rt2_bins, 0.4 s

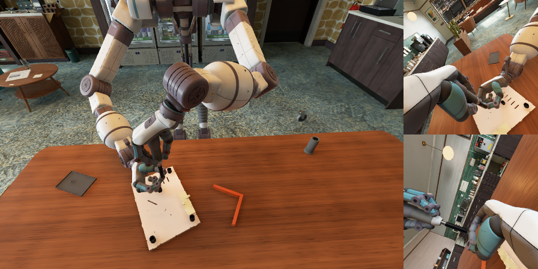R 738 -85 928, 26 94 21, 97 -25 -6, 0, tips 24 50 133, 28 66 135, 9 56 79. L 742 -86 1055, 4 6 -100, -26 96 5, 17, tips 23 -38 152, 34 -81 154, 8 -70 152. Base. Camera 1112 38 1487, -73 3 -68, 5 100 -2

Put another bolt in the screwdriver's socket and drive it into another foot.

0 128 128 128 128 128 128 255 128 128 128 128 128 128 128 128 128 126 128 127 128 128 128 251 128 128 128 128 128 128 128 128 128 128 128 128
